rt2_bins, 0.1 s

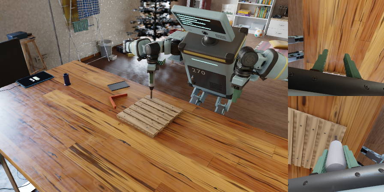R 375 -251 167, 0 0 -100, -88 -48 0, 37. L 431 280 267, -1 -1 -100, 100 -4 -1, 41. Base. Camera 1400 457 818, -68 -51 -53, -60 80 1

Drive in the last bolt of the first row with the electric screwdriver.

0 128 128 128 128 128 128 192 128 128 128 128 128 128 159 128 128 128
